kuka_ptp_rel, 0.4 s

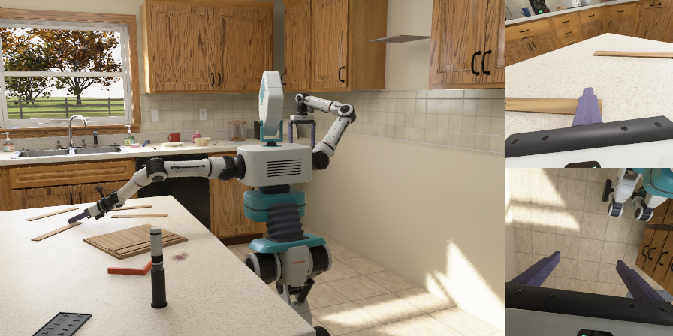R joints -12 136 36 90 -44 103 -153, 381 -334 312, 0 0 -100, 1 100 0, 128. L joints 44 97 -82 72 8 -27 -65, 363 902 18, 45 79 -41, 87 -49 0, 0. Torso joints 203. Base. Camera -1856 887 594, 91 -37 -16, -38 -92 -1

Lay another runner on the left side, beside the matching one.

L: PTP_REL {A1 -0.02, A2 5.72, A3 -3.60, A4 10.72, A5 -5.72, A6 -4.63, A7 8.10}
